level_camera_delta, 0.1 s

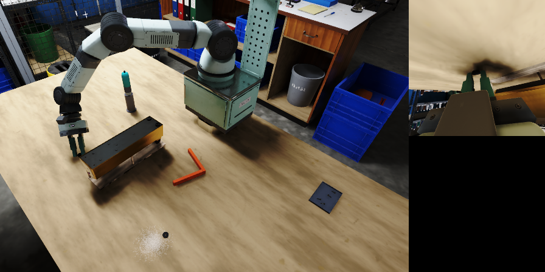R -456 765 695, 18 78 -60, 96 -1 29, 18. Camera 790, 3 68 73, 100 -4 0

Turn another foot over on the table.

R499501501518500506496
